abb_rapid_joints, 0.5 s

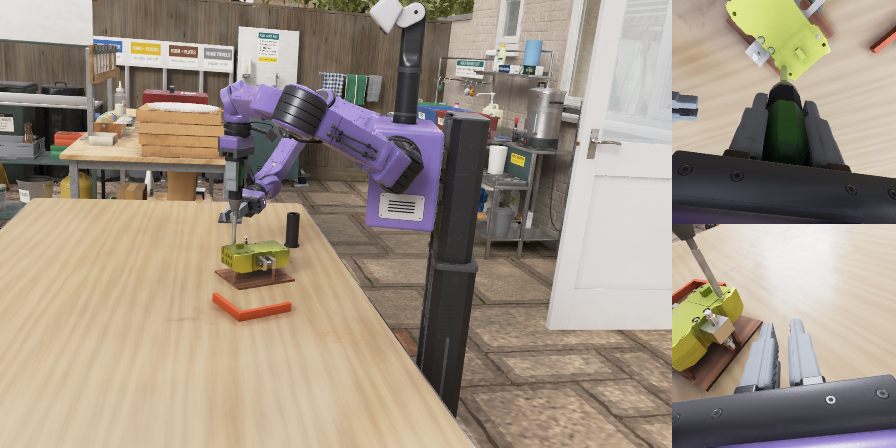R joints 114 39 32 111 84 -34 24, 507 -38 871, 33 90 -29, 94 -34 0, 14. L joints 123 40 72 107 -33 -105 80, 458 130 999, 0 0 -100, 26 96 0, 33. Torso joints 678. Base. Camera 132 1656 1320, 4 -97 -25, -100 -6 7
T_ROB_R: MoveAbsJ [114.0,39.3,32.3,111.1,83.9,-34.1,23.6], vmax, fine, tool0;
T_ROB_R: g_MoveTo 14.3;
T_ROB_L: MoveAbsJ [122.6,40.3,71.7,106.9,-32.5,-105.1,79.9], vmax, fine, tool0;
T_ROB_L: g_MoveTo 32.5;
Set_torso [678.1];
Set_base [0.0,0.0,0.0];

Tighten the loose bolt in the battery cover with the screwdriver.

T_ROB_R: MoveAbsJ [114.0,39.2,32.3,111.0,83.9,-34.2,23.7], vmax, fine, tool0;
T_ROB_L: MoveAbsJ [121.7,40.4,71.8,107.2,-33.5,-104.7,80.0], vmax, fine, tool0;
T_ROB_L: g_MoveTo 26.1;
